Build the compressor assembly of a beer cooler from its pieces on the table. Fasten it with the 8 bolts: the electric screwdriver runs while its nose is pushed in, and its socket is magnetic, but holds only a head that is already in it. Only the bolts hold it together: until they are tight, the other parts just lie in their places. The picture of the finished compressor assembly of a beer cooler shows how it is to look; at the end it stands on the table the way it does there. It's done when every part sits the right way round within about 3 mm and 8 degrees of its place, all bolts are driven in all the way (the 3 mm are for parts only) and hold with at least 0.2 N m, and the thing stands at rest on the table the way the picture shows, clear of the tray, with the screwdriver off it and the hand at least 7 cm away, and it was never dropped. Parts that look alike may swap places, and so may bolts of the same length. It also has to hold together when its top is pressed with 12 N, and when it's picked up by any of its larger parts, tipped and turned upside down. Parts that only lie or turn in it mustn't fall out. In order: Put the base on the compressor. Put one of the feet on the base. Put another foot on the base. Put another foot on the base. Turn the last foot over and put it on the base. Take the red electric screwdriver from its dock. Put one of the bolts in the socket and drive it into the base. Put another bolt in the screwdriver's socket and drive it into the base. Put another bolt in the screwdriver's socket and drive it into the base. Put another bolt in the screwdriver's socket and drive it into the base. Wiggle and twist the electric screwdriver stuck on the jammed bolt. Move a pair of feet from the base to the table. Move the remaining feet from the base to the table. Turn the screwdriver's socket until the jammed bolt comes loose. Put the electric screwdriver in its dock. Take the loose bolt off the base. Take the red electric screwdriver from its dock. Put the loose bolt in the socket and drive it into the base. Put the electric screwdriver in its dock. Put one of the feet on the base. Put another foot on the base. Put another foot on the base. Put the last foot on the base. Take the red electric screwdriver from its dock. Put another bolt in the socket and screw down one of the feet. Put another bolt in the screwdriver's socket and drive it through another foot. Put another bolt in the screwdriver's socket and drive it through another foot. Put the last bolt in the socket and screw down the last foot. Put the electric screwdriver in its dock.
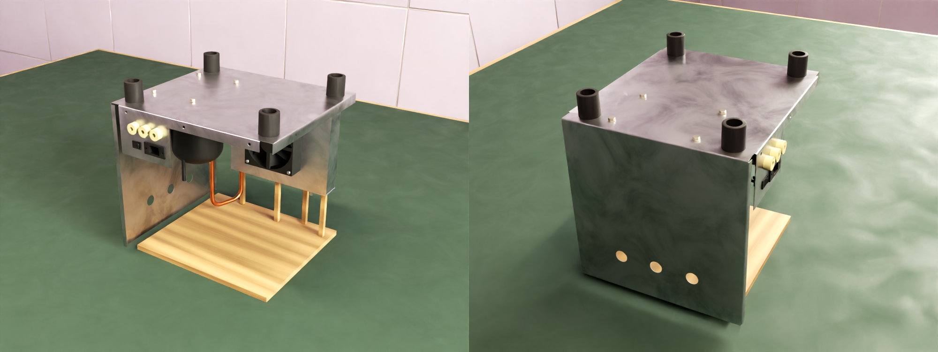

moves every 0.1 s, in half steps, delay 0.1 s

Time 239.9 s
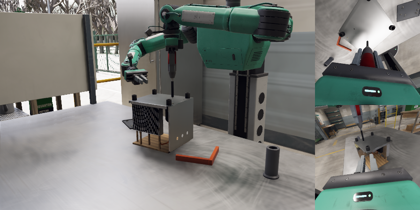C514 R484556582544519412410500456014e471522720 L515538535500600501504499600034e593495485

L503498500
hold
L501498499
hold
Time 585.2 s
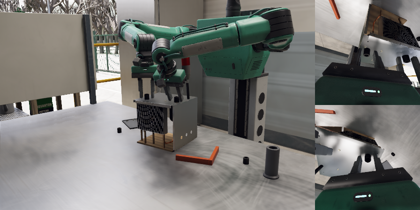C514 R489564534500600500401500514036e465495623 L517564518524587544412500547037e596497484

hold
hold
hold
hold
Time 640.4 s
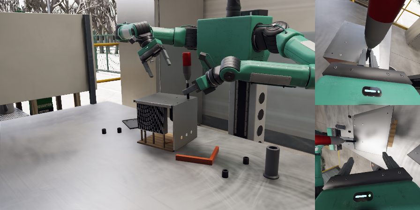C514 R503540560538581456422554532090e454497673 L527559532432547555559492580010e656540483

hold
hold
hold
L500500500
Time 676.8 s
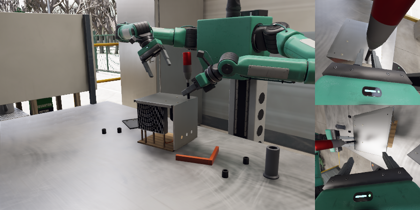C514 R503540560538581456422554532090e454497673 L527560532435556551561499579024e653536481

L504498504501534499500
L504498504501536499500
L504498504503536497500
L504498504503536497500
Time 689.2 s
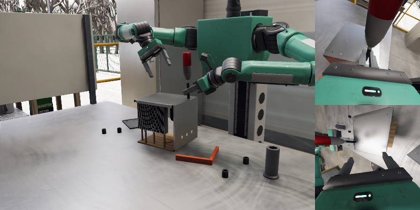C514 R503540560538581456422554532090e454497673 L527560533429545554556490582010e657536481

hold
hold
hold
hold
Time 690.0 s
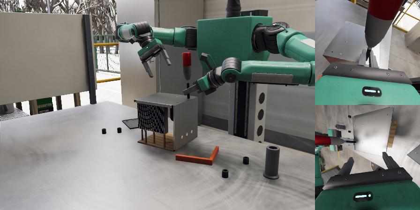C514 R503540560538581456422554532090e454497673 L527560532429546554556490582022e657536481

hold
hold
L503498503500502500500
L503500503500516503500
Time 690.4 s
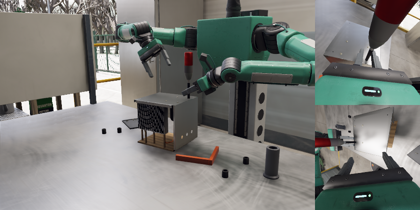C514 R503540560538581456422554532090e454497673 L527560532430546554556490582024e657536481

L503500503500530503500
L501498504500534503500
L503498506500536503500
L505498506501536501500
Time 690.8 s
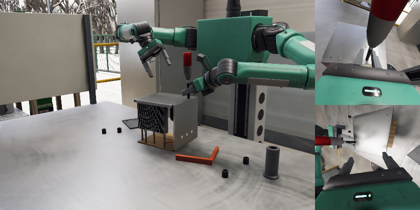C514 R503540560538581456422554532090e454497673 L528560533444545569575491566024e651540482

L505496506503536503500
L505496506501536504500
L504496504500536503500
L504498504500536503500
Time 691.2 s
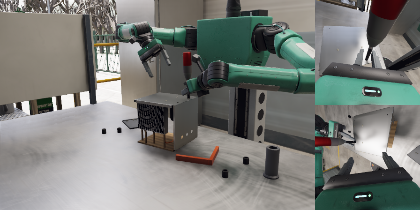C514 R503540560538581456422554532090e454497673 L529560534463543583590492544024e641544482

L504498504500536503500
L505498503500534503500
L505498503500534503500
L507498505501536501500
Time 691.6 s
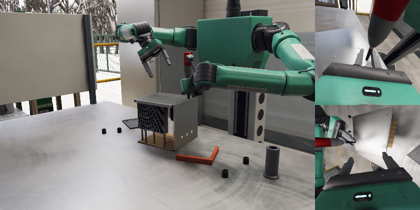C514 R503540560538581456422554532090e454497673 L529559534485542590598495519024e630545482

L505498503501536501500
L505500503500536503500
L505498503500532503500
L504498502500520503500
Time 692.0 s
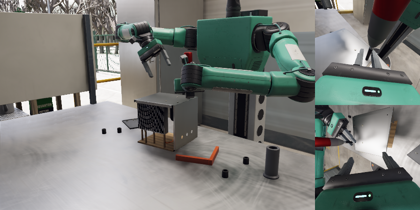C514 R503540560538581456422554532090e454497673 L530559534508541591600496492024e619545484

hold
hold
L501498501499500499476
hold
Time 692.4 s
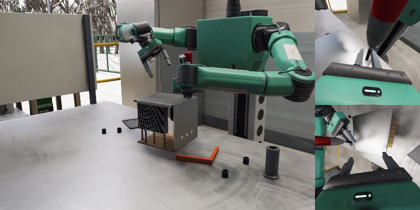C514 R503540560538581456422554532090e454497673 L531559534511541590599496489011e617545484

hold
hold
hold
L499498501500498500500
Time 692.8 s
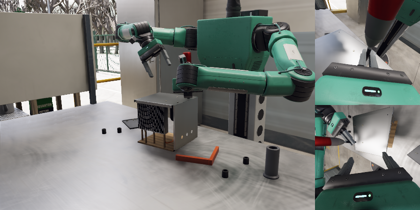C514 R503540560538581456422554532090e454497673 L531559534512541590599496489010e617545484

hold
L496500501500490500500
L494500500499476501500
L494500500499464501500
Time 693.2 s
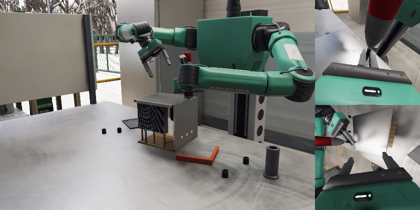C514 R503540560538581456422554532090e454497673 L531559534504541591600497497010e621545483

L493500498499462501500
L493500498499464499500
L493500498499462499500
L495500497499462501500
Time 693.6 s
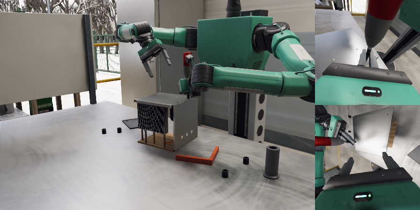C514 R503540560538581456422554532090e454497673 L529559534480541589597496524010e633545482

L495500497497462500500
L496500496499464499500
L495502494499464499500
L495502494499462499500
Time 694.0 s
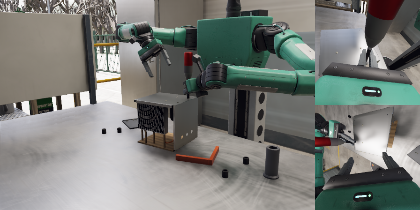C514 R503540560538581456422554532090e454497673 L529559534457541580587496549010e645544482

L495502494499462499500
L496500493499462499500
L496500493499464499500
L496502493499464499500
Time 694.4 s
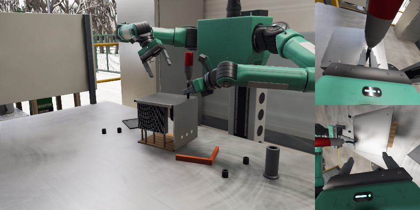C514 R503540560538581456422554532090e454497673 L528559533437541566571496571010e654541482

L496502493497462497500
L499500493499472499500
hold
L500500497499496499500
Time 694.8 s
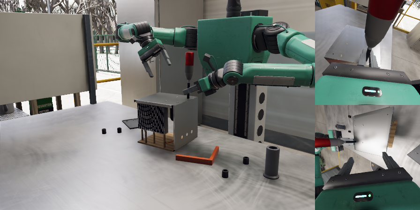C514 R503540560538581456422554532090e454497673 L527559533426541553557496582010e659537482

hold
hold
hold
hold
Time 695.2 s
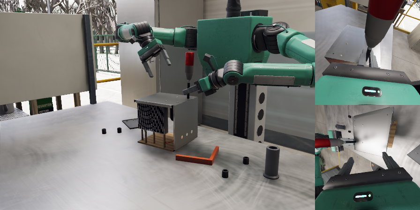C514 R503540560538581456422554532090e454497673 L527559533425541552556496583010e659537482

hold
hold
hold
hold
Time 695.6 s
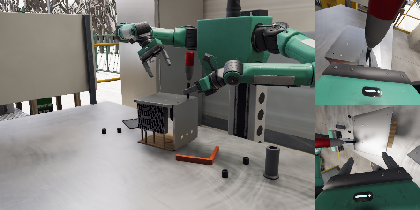C514 R503540560538581456422554532090e454497673 L527559533425541552556496583010e659537482

hold
hold
hold
hold
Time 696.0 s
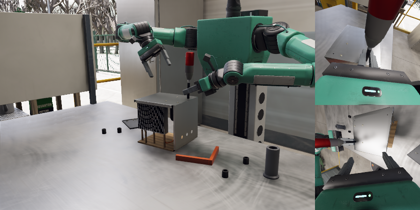C514 R503540560538581456422554532090e454497673 L527559533425541552556497583010e659537482

hold
hold
hold
hold
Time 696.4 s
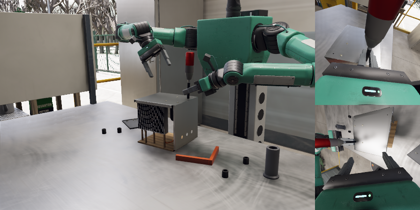C514 R503540560538581456422554532090e454497673 L527559533425541552556497583010e659537482

hold
hold
L502500496499500499514
hold
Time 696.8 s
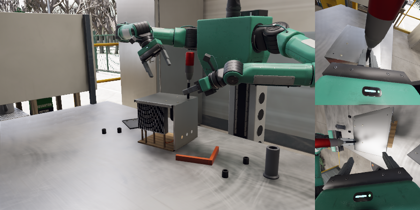C514 R503540560538581456422554532090e454497673 L527559533425541552556497583010e659537482

hold
hold
hold
L503500506500512500500
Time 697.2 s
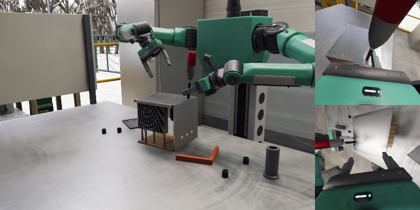C514 R503540560538581456422554532090e454497673 L527560532425541552556497583024e659537482

L503500506499526501500
L503498506499534501500
L504498507499536501500
L505498506497536503500
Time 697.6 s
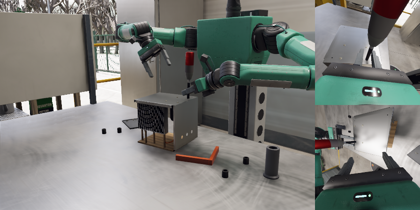C514 R503540560538581456422554532090e454497673 L528560533439542567573498568024e654541482

L505496506497536503500
L505498506499536501500
L504498504499536501500
L505498503497536503500
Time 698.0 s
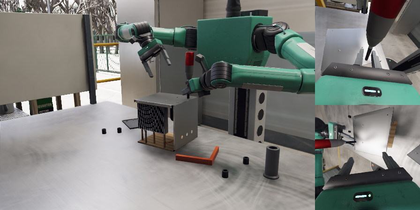C514 R503540560538581456422554532090e454497673 L529560534458542581589500546024e644544482

L505498503497536503500
L505498506497536500500
L504498504497536500500
L505498503497536503500
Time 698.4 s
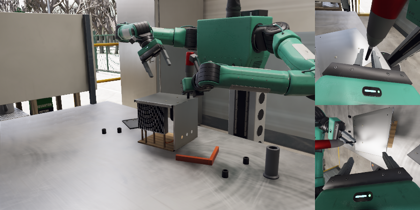C514 R503540560538581456422554532090e454497673 L529560534481543588598502521024e633545482

L507500502497536503500
L507500502497536503500
L504498502496534501500
L503498503497522500500
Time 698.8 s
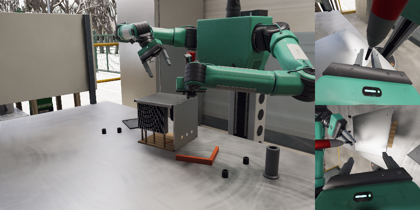C514 R503540560538581456422554532090e454497673 L530560534504545589600504494024e621544483

L503498503500510500500
hold
L503498500
L501498501500500500476
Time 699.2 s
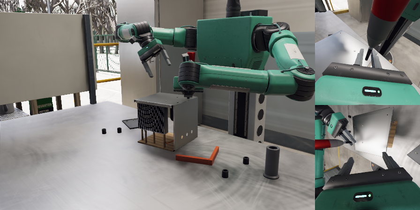C514 R503540560538581456422554532090e454497673 L531560534508544589599504489024e619544483

hold
L499500501
hold
hold
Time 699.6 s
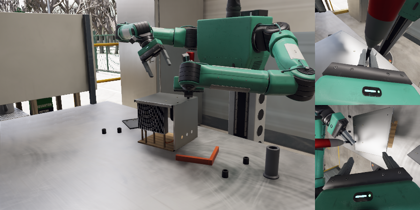C514 R503540560538581456422554532090e454497673 L531560534508544589599504489010e619544483

hold
L500500500499498499500
L497500500497486500500
L496500501497472500500
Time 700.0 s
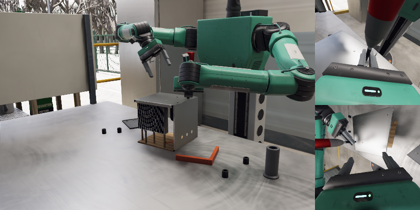C514 R503540560538581456422554532090e454497673 L531560534502545589600504496010e621544483

L494498500500464500500
L495498497500464500500
L495498497499464499500
L495498497499464499500
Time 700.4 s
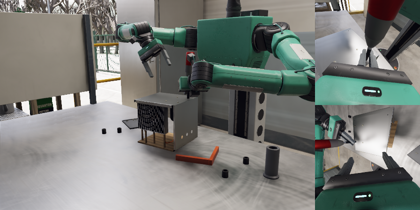C514 R503540560538581456422554532090e454497673 L530560534479545587598504522010e633544482

L495498497500462500500
L495498497500462500500
L495498497499462499500
L495498497499462499500
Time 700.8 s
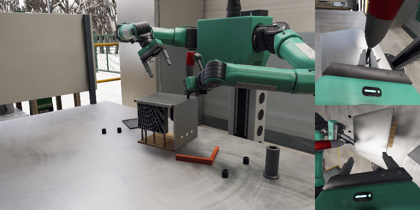C514 R503540560538581456422554532090e454497673 L529560534459545579590504544010e644543482

L495500497500462500500
L496500496501462499500
L496500496500464497500
L497500494499464499500
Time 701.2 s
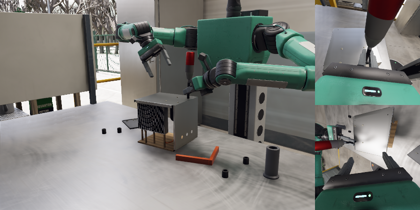C514 R503540560538581456422554532090e454497673 L528560534439544565574504567010e653540482

L497500494499464499500
L497500494500464497500
L499498496501476499500
L500498497501490499500
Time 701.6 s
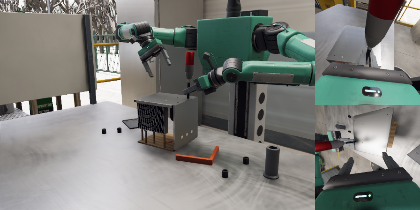C514 R503540560538581456422554532090e454497673 L527560533425544550557504582010e658536482

hold
hold
hold
hold
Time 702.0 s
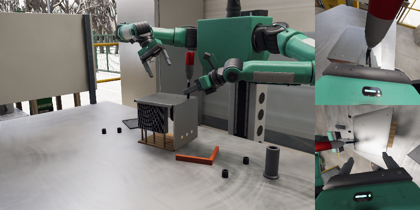C514 R503540560538581456422554532090e454497673 L527560533425544549556504583010e659536482

hold
hold
hold
hold
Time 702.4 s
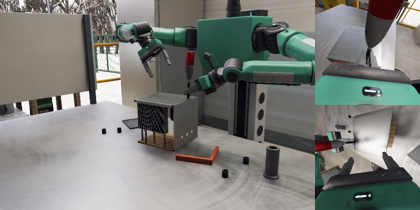C514 R503540560538581456422554532090e454497673 L527560533425544549556504583010e659536482

hold
hold
hold
hold
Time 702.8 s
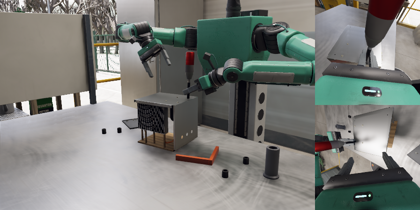C514 R503540560538581456422554532090e454497673 L527560533425544549556504583010e658536482

hold
hold
hold
hold
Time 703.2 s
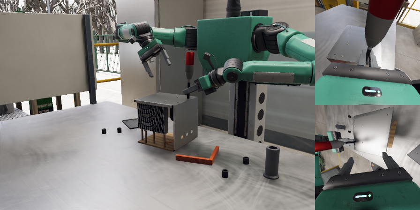C514 R503540560538581456422554532090e454497673 L527560533425544549556504583010e658536482

hold
hold
hold
L501498499499500499514
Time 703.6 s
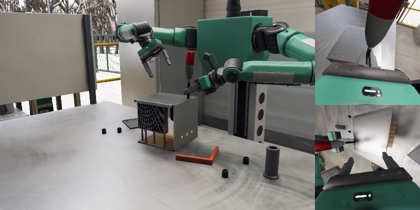C514 R503540560538581456422554532090e454497673 L527560533425544549556504583010e659536482

L501498499499498499500
hold
hold
L500498503500502500500
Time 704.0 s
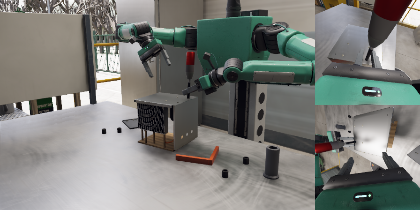C514 R503540560538581456422554532090e454497673 L527560532425545548556504583024e659535482

L501498504499512499500
L503500506499526499500
L504500504497534500500
L505498506497536500500
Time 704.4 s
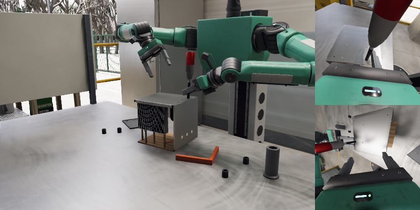C514 R503540560538581456422554532090e454497673 L528560533434546559568504573024e655538481

L505498506497536500500
L504498507497536500500
L504500504496536498500
L504500504496536498500
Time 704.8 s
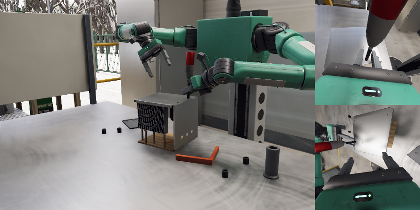C514 R503540560538581456422554532090e454497673 L528560534452548574585506552024e647540481

L504498504497536500500
L504498504497536500500
L505496503496536498500
L505498503496536498500
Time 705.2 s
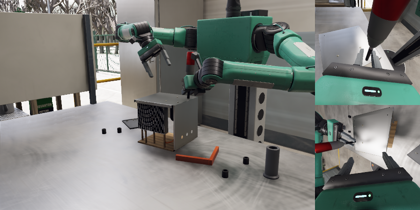C514 R503540560538581456422554532090e454497673 L529560534477550583597506524024e636542481

L505498503497536497500
L505498503499536499500
L505500503497536500500
L505500503496534498500
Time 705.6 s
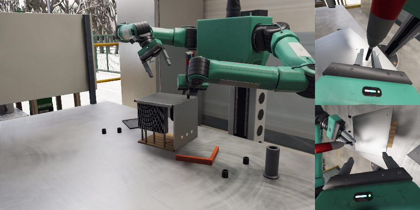C514 R503540560538581456422554532090e454497673 L530560534500552586600505497024e624541482

L504498502497522500500
hold
hold
L503500503499500499476
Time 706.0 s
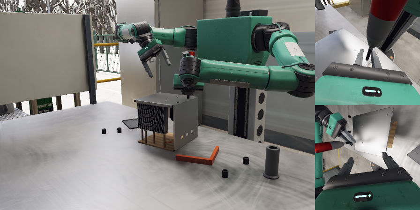C514 R503540560538581456422554532090e454497673 L530560534506552585599505490024e620541482

hold
L501498501500500500500
hold
hold
